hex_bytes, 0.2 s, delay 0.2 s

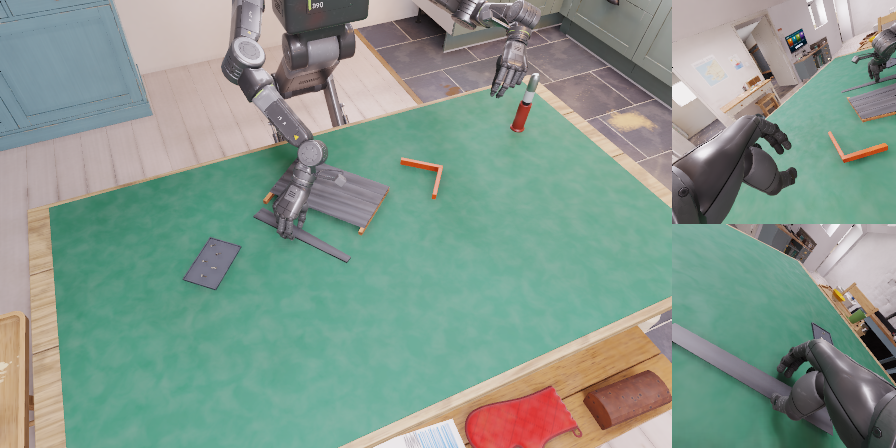R -107 1044 864, -3 100 -3, -57 -4 -82, 31, tips 15 24 124, 23 70 125, 6 70 125, -10 40 66, -21 39 59. L 463 825 1206, -25 93 -27, 11 30 95, 28, tips 15 -26 124, 23 -68 125, 6 -68 125, -10 -40 66, -21 -39 60. Base. Camera 1826, 0 76 65, 100 -1 0

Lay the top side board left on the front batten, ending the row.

7FF80482780880980FAE1800800800800800800800800800800800800800800800800800800800800800B69800800800800800800800800800800800800800800800800800800
